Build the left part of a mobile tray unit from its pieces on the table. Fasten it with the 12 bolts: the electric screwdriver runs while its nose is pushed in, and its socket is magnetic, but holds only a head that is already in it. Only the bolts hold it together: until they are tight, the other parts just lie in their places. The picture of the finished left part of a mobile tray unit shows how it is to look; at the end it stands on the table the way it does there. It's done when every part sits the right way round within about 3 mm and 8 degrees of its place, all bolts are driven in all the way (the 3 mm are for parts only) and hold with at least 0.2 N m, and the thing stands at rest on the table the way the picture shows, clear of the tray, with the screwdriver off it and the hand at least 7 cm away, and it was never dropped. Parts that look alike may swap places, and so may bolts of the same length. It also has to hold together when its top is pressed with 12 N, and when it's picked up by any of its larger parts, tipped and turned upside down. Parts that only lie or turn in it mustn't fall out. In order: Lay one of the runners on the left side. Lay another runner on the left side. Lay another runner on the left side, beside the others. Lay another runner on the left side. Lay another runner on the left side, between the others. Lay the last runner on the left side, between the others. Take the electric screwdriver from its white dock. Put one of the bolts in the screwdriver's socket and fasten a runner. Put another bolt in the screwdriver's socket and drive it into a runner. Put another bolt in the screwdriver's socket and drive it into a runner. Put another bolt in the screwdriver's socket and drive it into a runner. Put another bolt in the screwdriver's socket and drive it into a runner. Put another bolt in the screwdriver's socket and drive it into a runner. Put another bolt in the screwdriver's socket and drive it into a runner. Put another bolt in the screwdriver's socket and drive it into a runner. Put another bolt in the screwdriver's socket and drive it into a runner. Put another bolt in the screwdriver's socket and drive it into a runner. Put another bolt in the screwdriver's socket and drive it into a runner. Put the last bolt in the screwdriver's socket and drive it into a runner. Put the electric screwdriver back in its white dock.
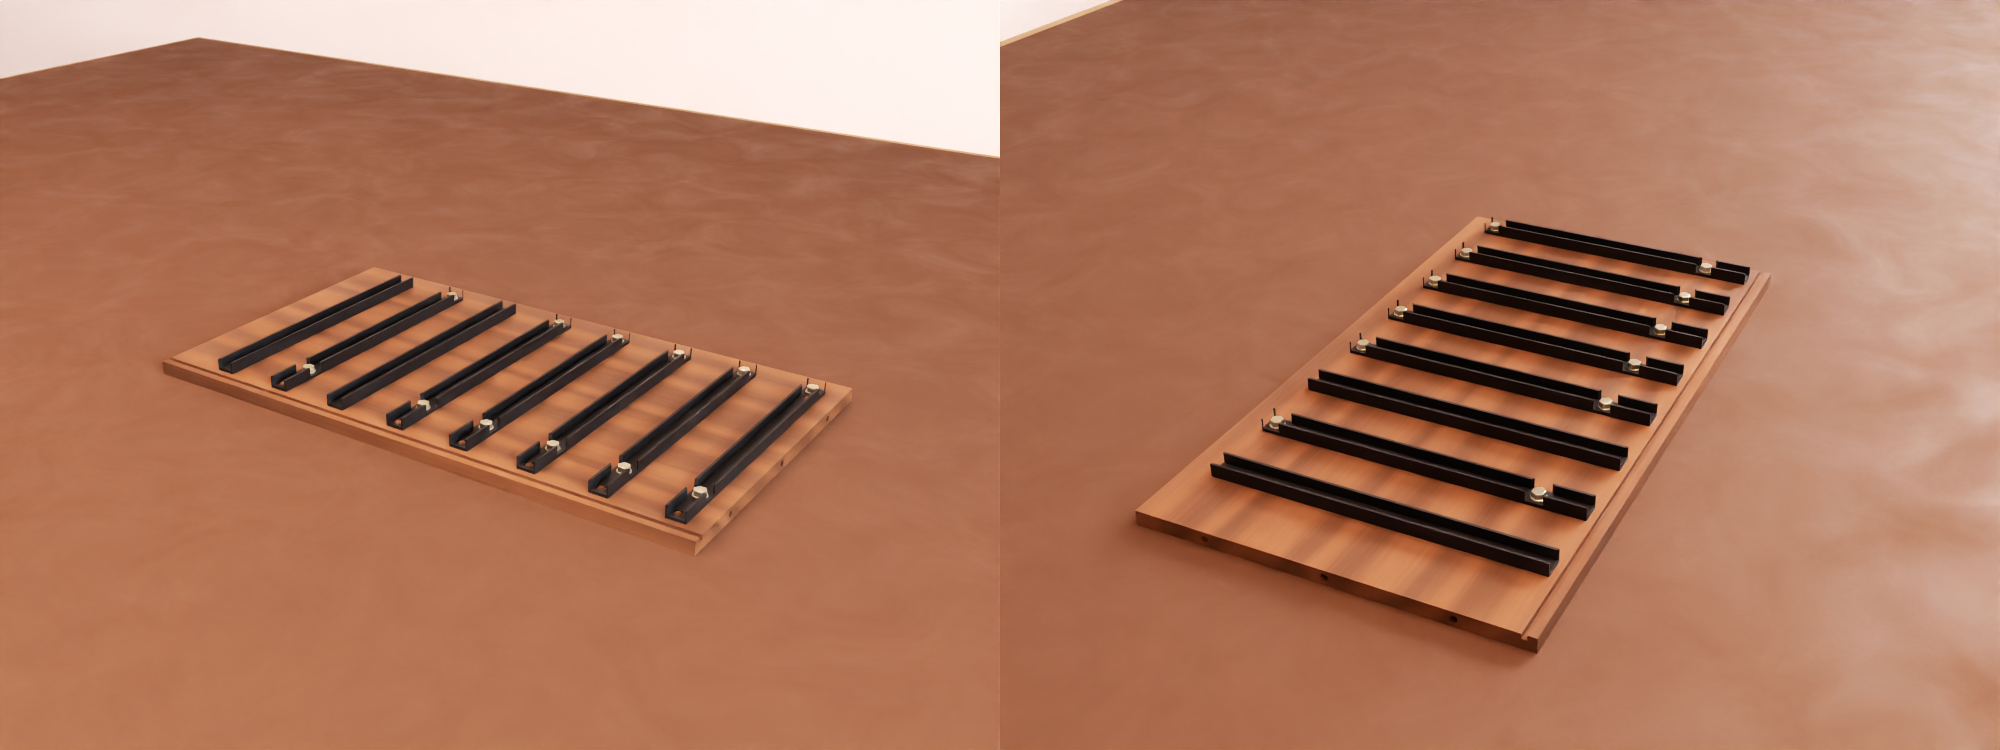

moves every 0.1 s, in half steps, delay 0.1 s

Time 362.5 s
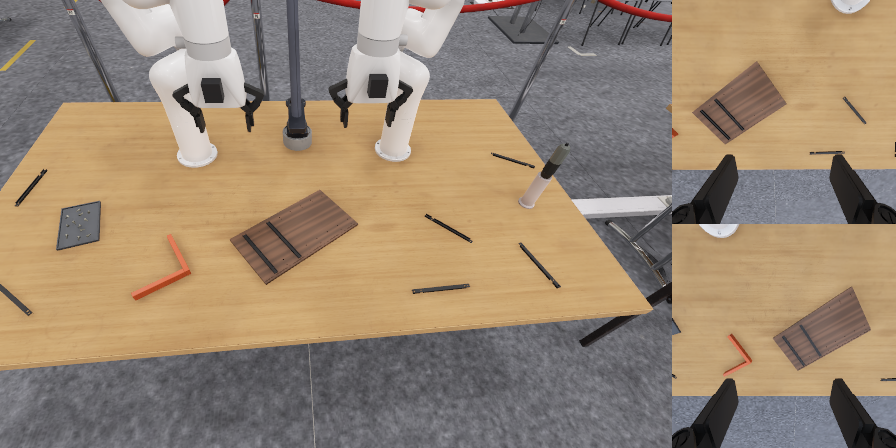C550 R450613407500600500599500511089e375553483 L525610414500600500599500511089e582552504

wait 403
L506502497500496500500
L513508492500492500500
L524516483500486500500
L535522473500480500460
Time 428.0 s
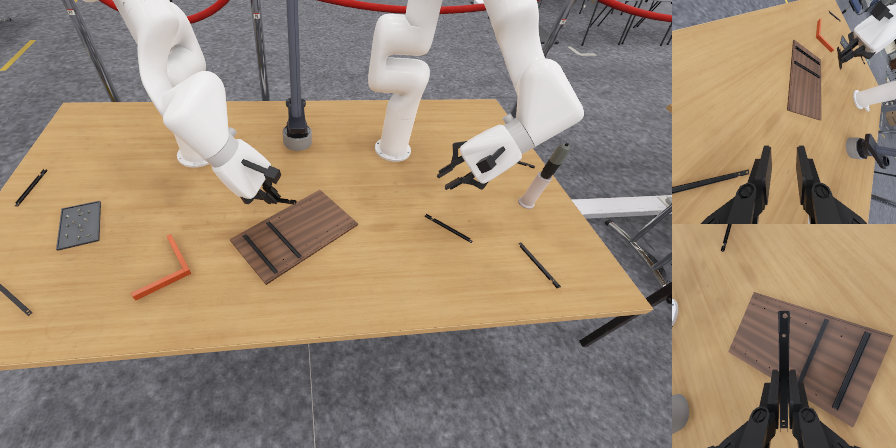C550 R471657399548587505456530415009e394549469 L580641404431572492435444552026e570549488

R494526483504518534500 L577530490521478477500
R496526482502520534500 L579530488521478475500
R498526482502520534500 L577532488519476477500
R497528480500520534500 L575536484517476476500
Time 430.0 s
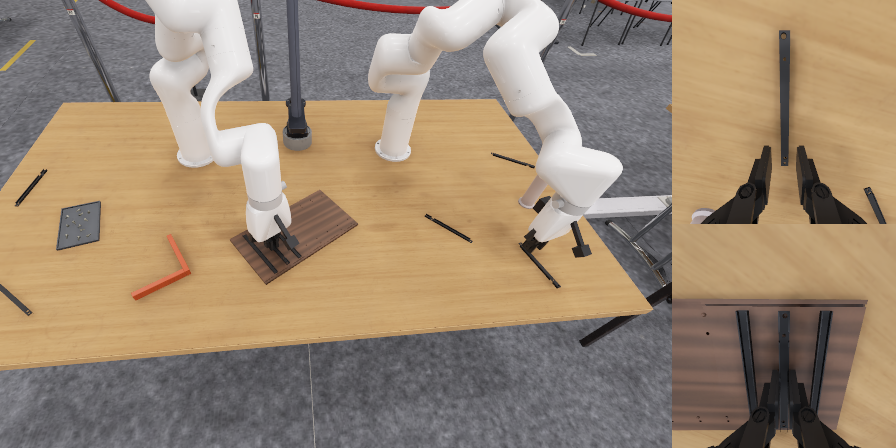C550 R470683385500600499424499435009e431558459 L645682388500600500407500463026e572569444

L498510500
Le494504497
hold
hold
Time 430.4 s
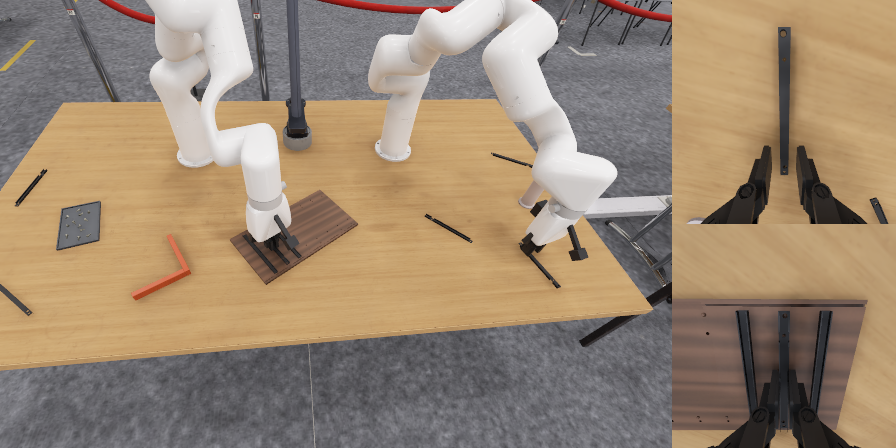C550 R470683385500600499424499435009e431558459 L645684388500600500407501463026e571570443

L500500500
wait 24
L500502500
R500502500 L500506500
R500504500 L500512500
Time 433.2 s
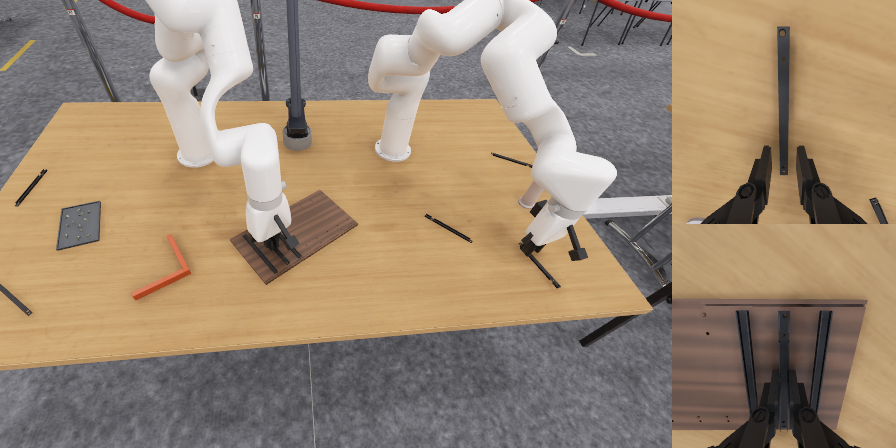C550 R470683385500600499424499435009e431558459 L645684388500600500407501463026e571570443

R498506502 L500514500
L500510500
R498504500 L500506498
R500504500
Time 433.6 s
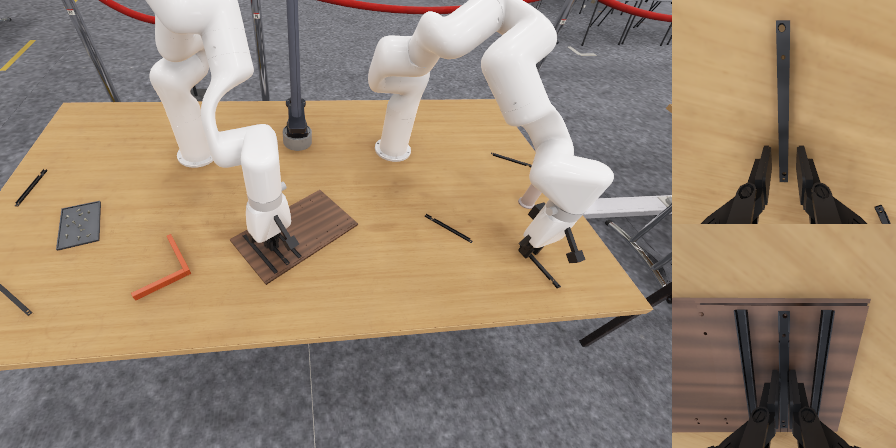C550 R470684385500600499424499435009e431559458 L645686388500600500407500463026e572571442

hold
R498502500502500500500
L500500500500500500474
R498500500500500500500
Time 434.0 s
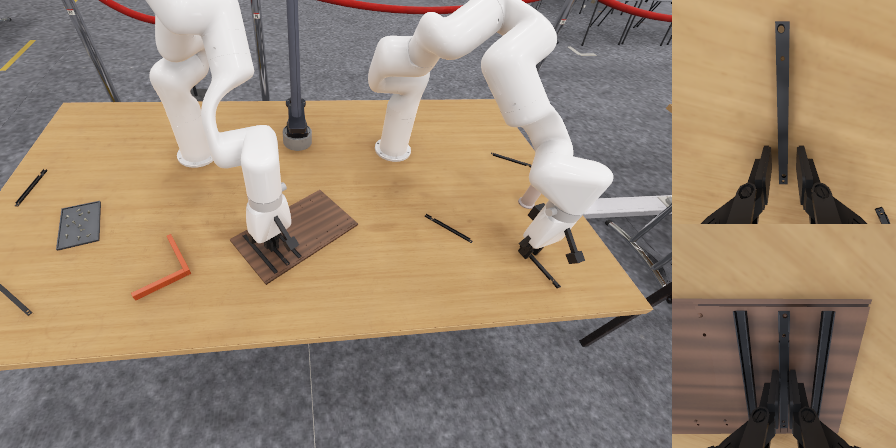C550 R470684385500600500424500435009e432559458 L645686387500600500407500463026e572571442

hold
hold
R500502500
hold
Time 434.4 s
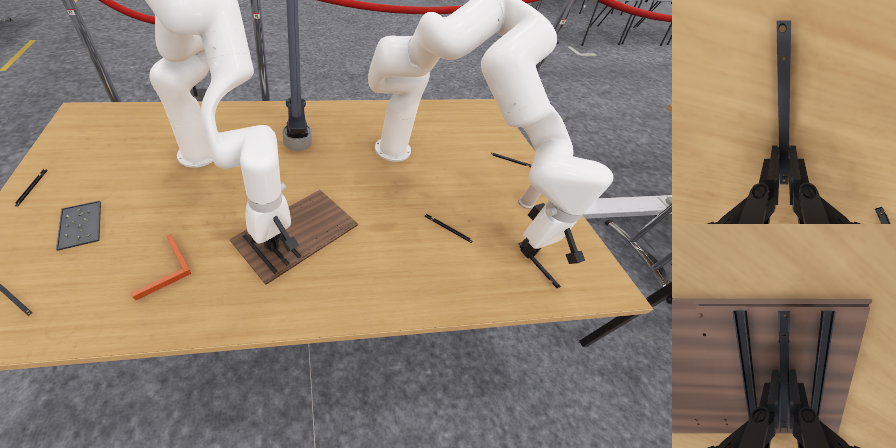C550 R470684385500600500424500435009e432559458 L645686387500600500407500463009e572571442

hold
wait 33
R500500500500500500514 L500498500
L500494502
L498486502
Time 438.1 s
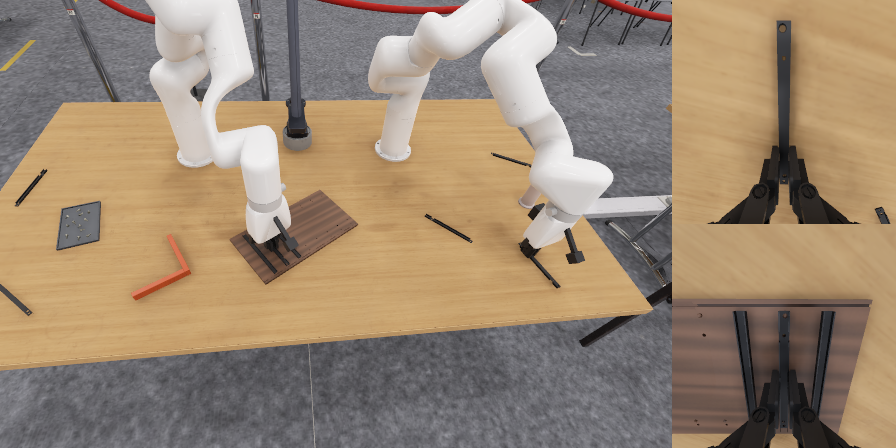C550 R470684385500600500424500435009e432559458 L645686387500600500407500463009e572571442

R500494500 L496474502
R502486498 L490464503
R502474498500500498500 L476452505
R502466498501500496500 L456444504500500502500
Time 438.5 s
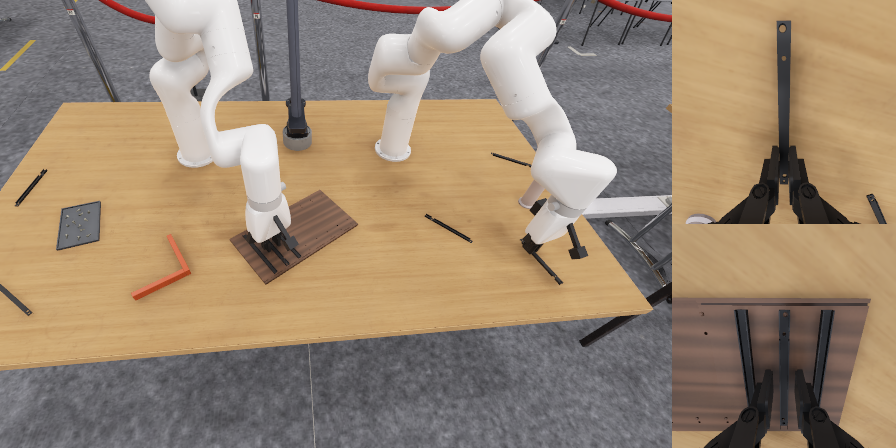C550 R470683385500600500424500435023e430558459 L643680388500600500407500463009e569567446

R501458496505502491500 L436440504499500504500
R502456498508504485509 L421444510499500508500
R502456498513504476500 L408444510496498513500
R502462502517504472500 L402446508492498517500
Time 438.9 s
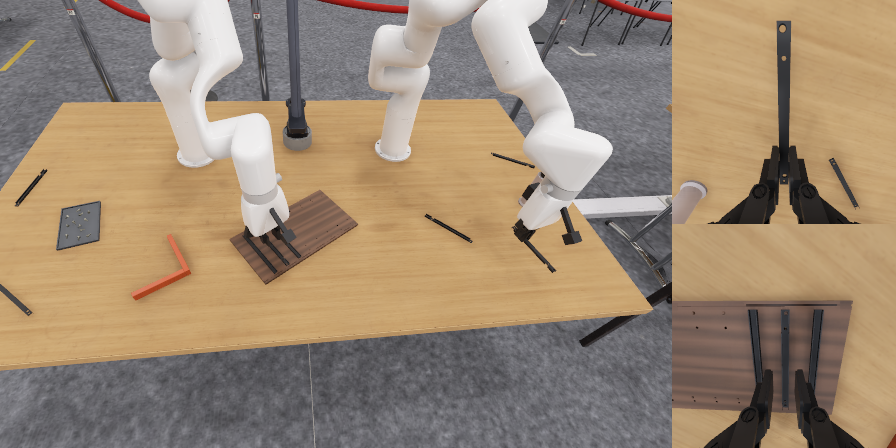C550 R470674385509600504423509436026e423555460 L629668389497600498407496463009e565557460

R502460498518506467500 L402446506489500524500
R504460499520506465500 L402448506488500530500
R502462498520506465500 L402452504488498532500
R502464498520506465500 L398456505486498532500
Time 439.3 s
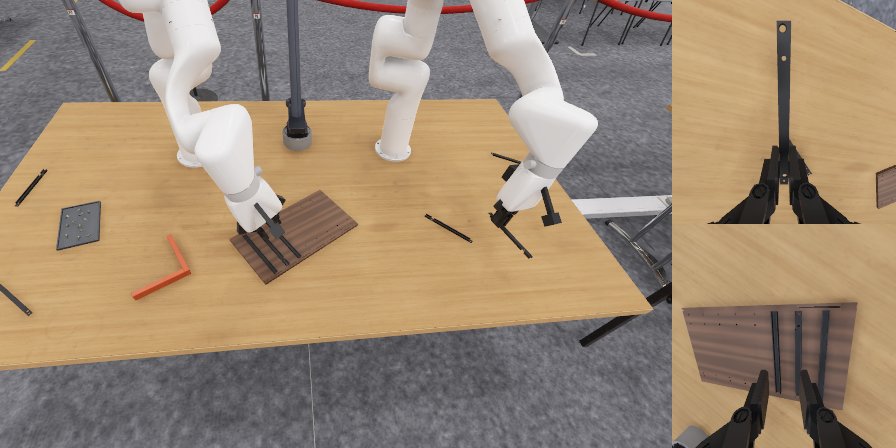C550 R471666385531594515426534442032e417553458 L609657391480597490410477463009e568550479

R506462497522506465500 L398458505486500532500
R506462497522506465500 L400456507484498532500
R504462498522504465500 L396456509486500532500e530500579
R501462496522504465500 L397460513486500532500
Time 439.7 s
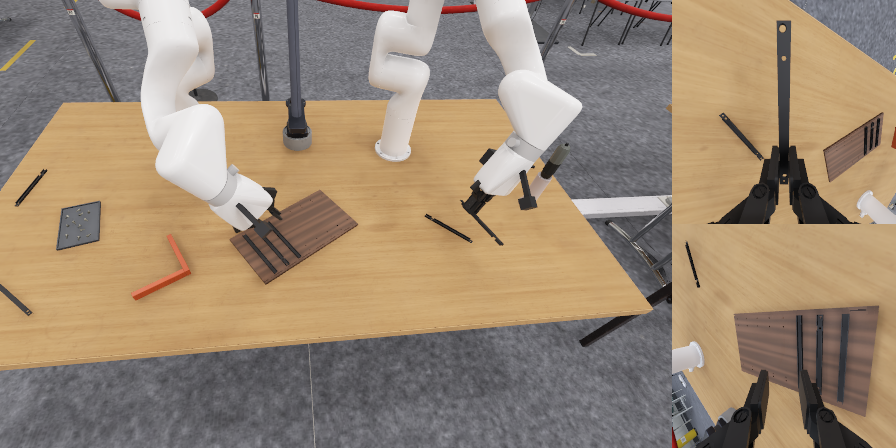C550 R472658384554580526435559452032e415553455 L587648392459589480418454466009e573549495

R501462496522504465500 L397460513486498532500
R501462496524504467500 L393462512486498532500
R501460496524504467500 L392464510486498532500
R501458496524504465500 L388470508484500534500
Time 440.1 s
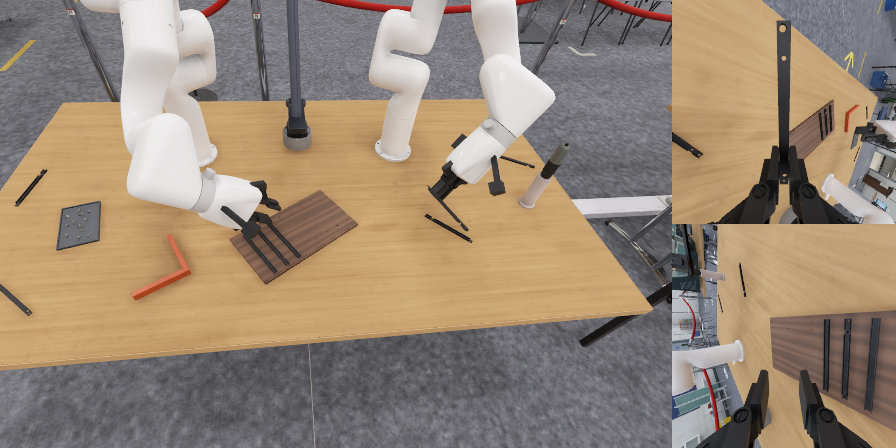C550 R472649383572560536451580465032e415555450 L565639395440575471431434471009e579552509

R501462496524504467500 L390476506484500532500
R502464498524502467500 L390480508486498532500
R502462498524502465500 L391480512486498532500e544518515
R502460498524502465500 L395482513486498532500
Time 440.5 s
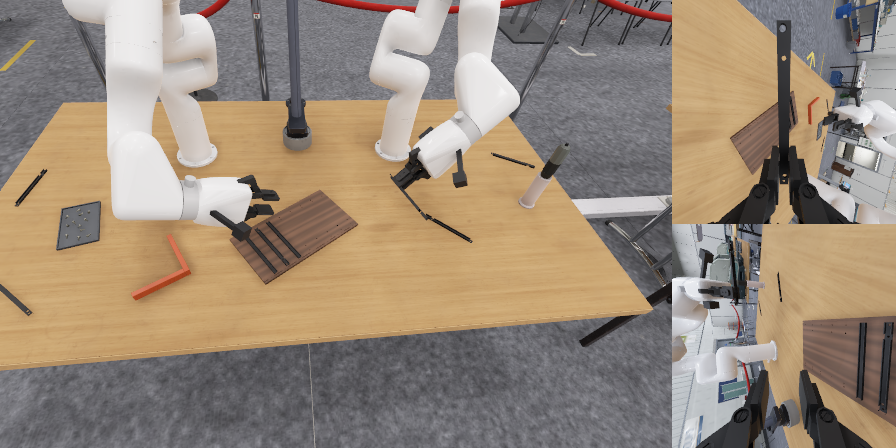C550 R473641383584535541471594479032e415559443 L541634397425556464449417478009e586555513

R504464498524500467500e509524463 L395486511486498532500
R508468499523500471500 L394490507486498532500
R515478504519500477500 L392496506486498532500
R523484507514500482500 L392500506486498532500
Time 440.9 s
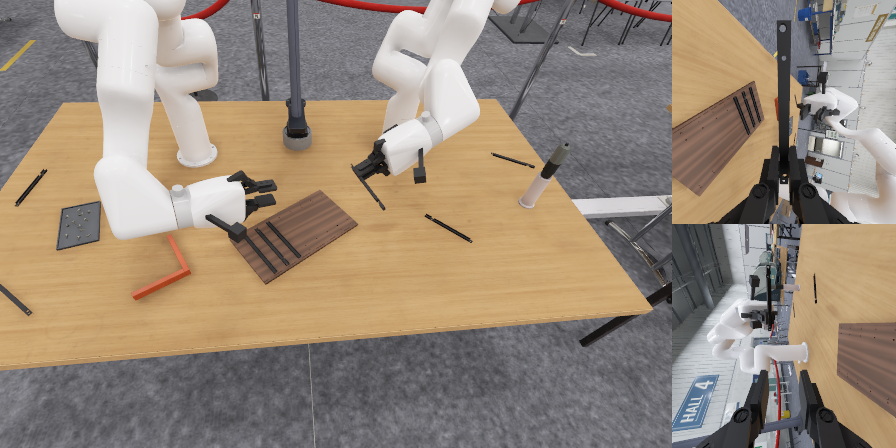C550 R474633382589509544492600495032e416563437 L518631399415533459470406487009e592555506

R535492518509500489500 L392500506486498532500
R539496523505500493500 L404498504485498528500
R537498522 L420498504487498524500
R528502517 L438498504490498519500
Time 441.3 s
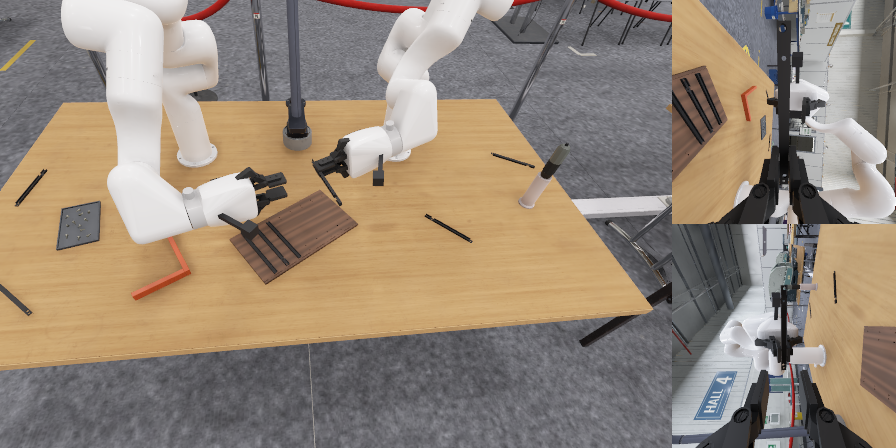C550 R481631386590500545500600500032e417563437 L497631401410510457491401496009e581551493

R521498509 L458500503494500515500
R515500508 L476500503495500509500
L490500501
hold
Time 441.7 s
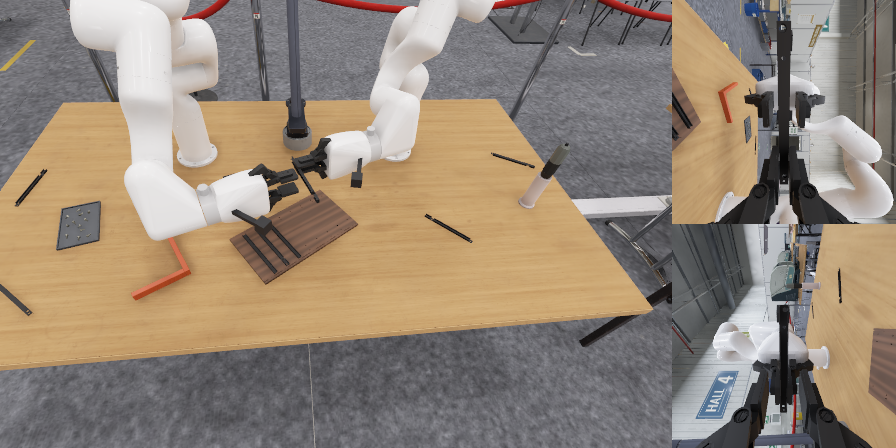C550 R485631388590500544500600500032e418562439 L489631401410500456500400500009e573549488

hold
hold
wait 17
R502500500
R506498501
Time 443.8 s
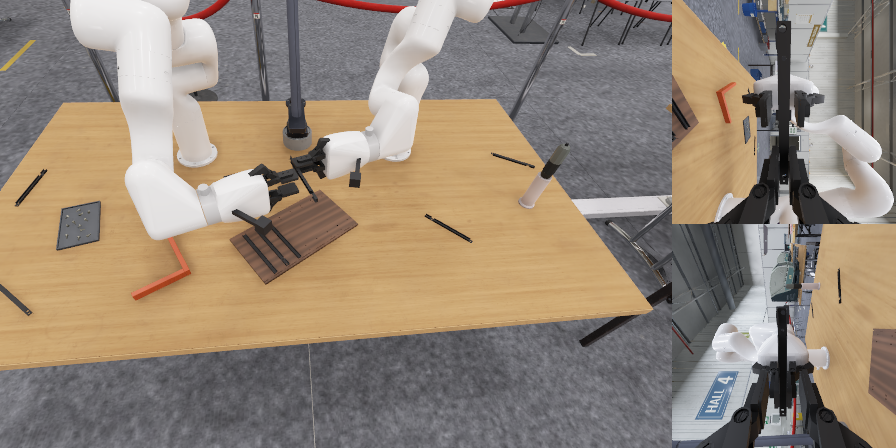C550 R485631388590500544500600500032e418562439 L489631401410500456500400500009e573549488

R510498503498500500500
R513498504
R511500505
R511500507
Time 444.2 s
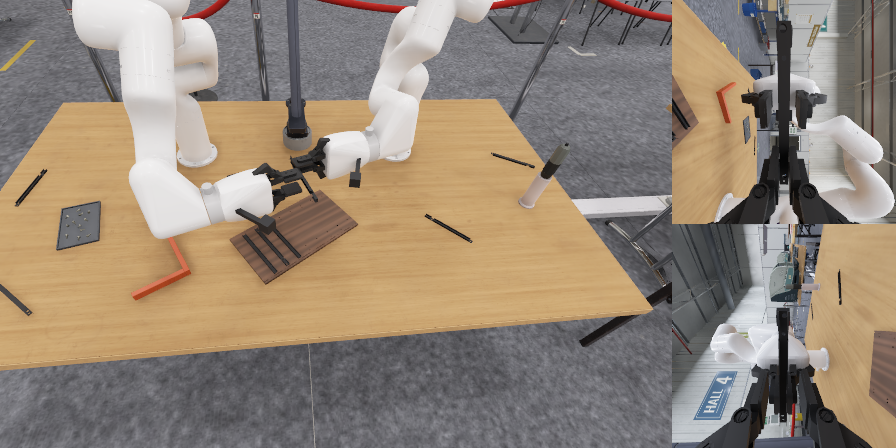C550 R487631388590501544499600499032e418562439 L489631401410500456500400500009e573549488

R509500505
R504500503
hold
hold
R500500500500500502468
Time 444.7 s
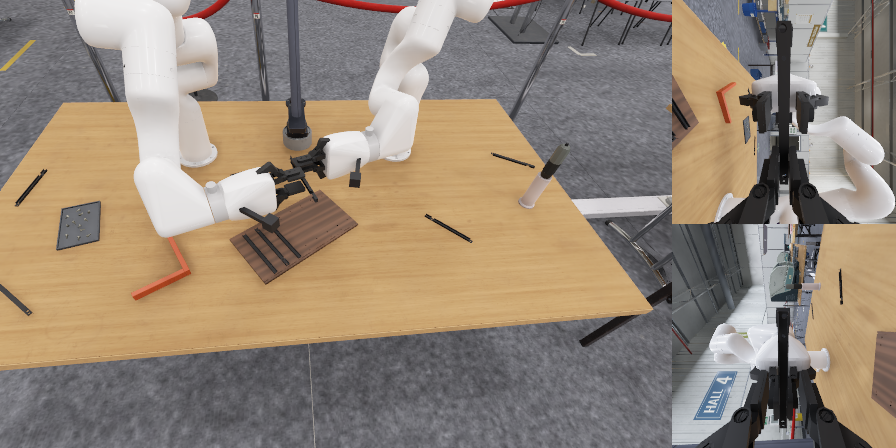C550 R488631389590501544500600499032e418562440 L489631401410500456500400500009e573549488

hold
R500498500500500500500
hold
hold
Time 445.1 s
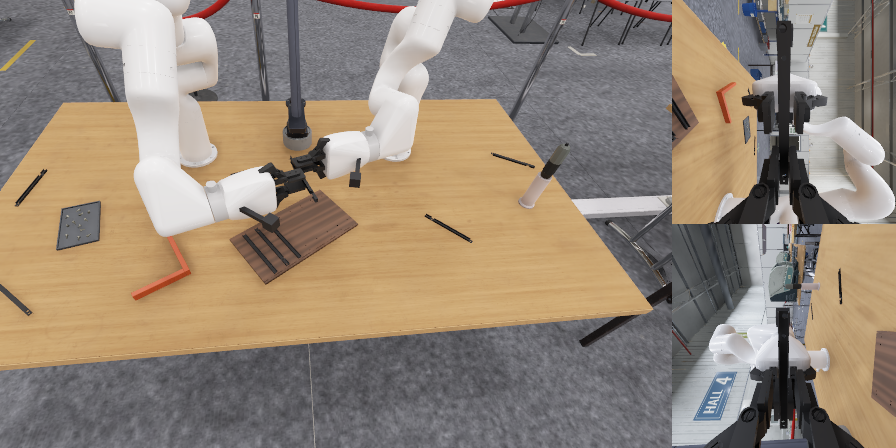C550 R488631389590501544499600499014e418561440 L489631401410500456500400500009e573549488

hold
hold
hold
hold
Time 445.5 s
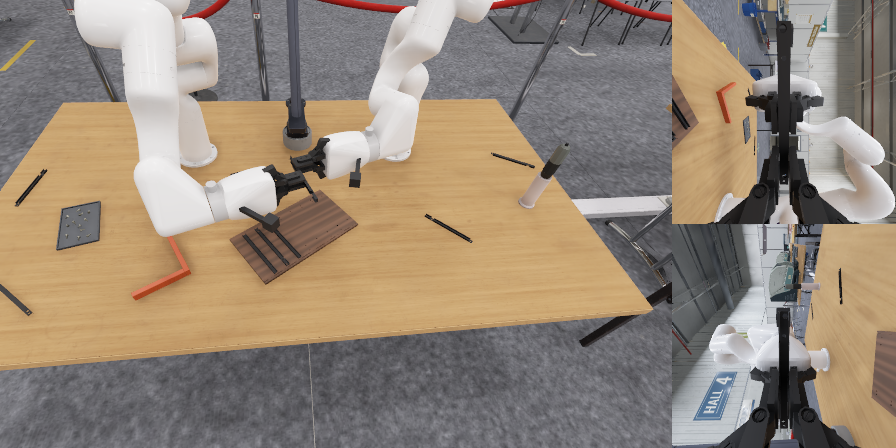C550 R488631389590501544499600500009e418561440 L489631401410500456500400500009e573549488

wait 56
L500500500500500500523
hold
hold
hold
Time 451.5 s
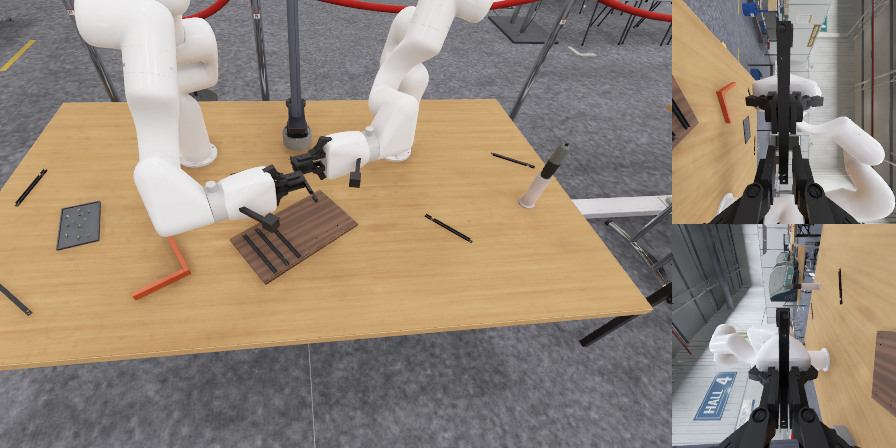C550 R488631389590501544499600499009e418561440 L488631401410500456500400500026e573549488

hold
hold
hold
L504500503
R498500498 L511500507
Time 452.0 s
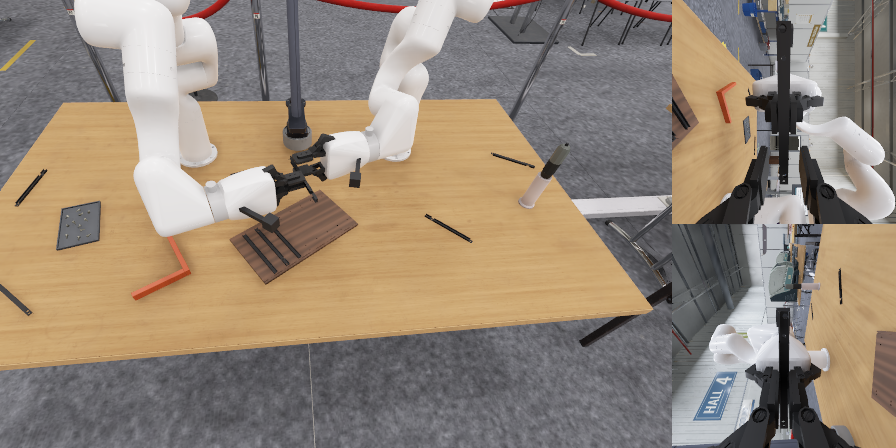C550 R488631389590501544499600499009e418561440 L489631402410500456500400500032e574549489

R496502497 L524498511
R494502497498500502500 L536498516
R492504499497500504500 L551502522504500498500e565514536
R492508499493500509500 L568506524507500495500
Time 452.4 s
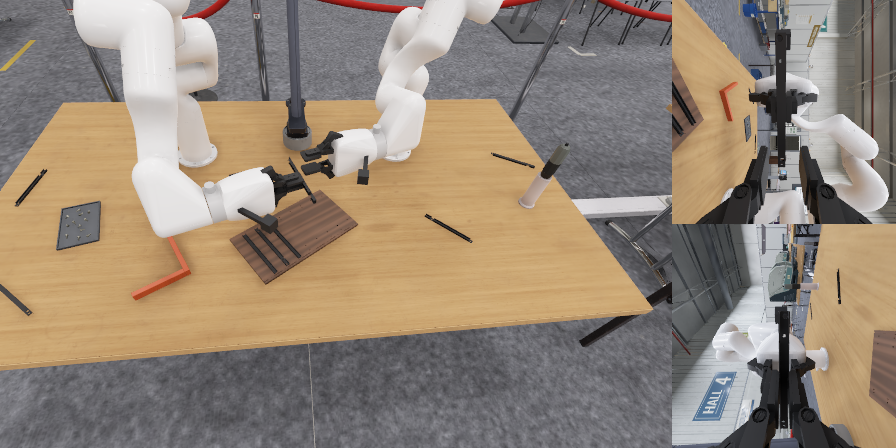C550 R487631389590503544498600498009e418561440 L496631405410501456499400499032e583551494

R494516501490500515500 L582510526511500491500
R496520502486500520500 L586512527514500486500
R498514502488500516500 L561508518e511516571
L523504507e449486531
